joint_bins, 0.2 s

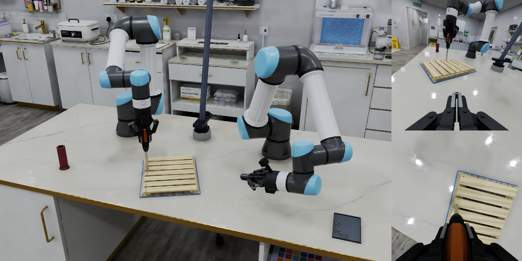R joints 23 2 113 116 89 -16, 447 -109 183, 1 2 -100, -62 78 1, 30. L joints -33 30 107 63 52 20, 491 363 98, -28 -93 -22, -95 25 17, 2. Camera 1807 642 905, -85 -32 -41, -34 94 -2

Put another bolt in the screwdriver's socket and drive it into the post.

128 128 128 128 128 128 64 138 134 132 115 112 94 0
